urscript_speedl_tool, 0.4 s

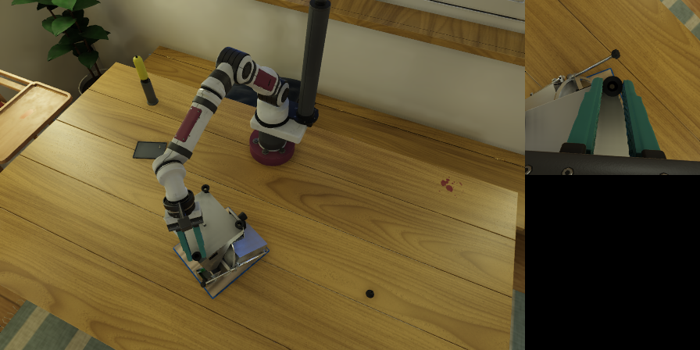R -170 835 324, 14 89 -43, -96 2 -27, 23. Camera 1054, 0 83 56, 100 1 0

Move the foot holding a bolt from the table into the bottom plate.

speedl(in_tool([-0.010, 0.001, 0.019, 0.00, 0.00, 0.00]), a=5)
rq_move(255)
